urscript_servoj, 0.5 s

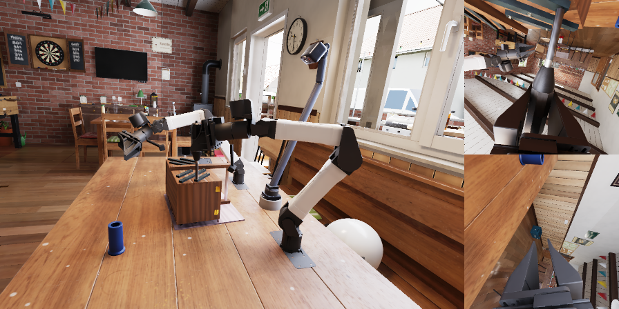R joints 6 36 69 14 46 50, 609 -103 208, 56 76 -34, -7 45 89, 22. L joints 31 -32 122 12 89 1, 364 114 296, 83 -52 -21, 52 85 -3, 34. Camera 474 923 483, -28 -93 -24, -96 27 7
servoj([0.0974, 0.6285, 1.1985, 0.2398, 0.7980, 0.8740]) # right
rq_move(179) # right
servoj([0.5335, -0.5514, 2.1215, 0.2106, 1.5467, 0.0258]) # left
rq_move(139) # left

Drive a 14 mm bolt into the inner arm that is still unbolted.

servoj([-0.0619, 0.6195, 1.2113, 0.3719, 0.8950, 0.6045]) # right
rq_move(178) # left
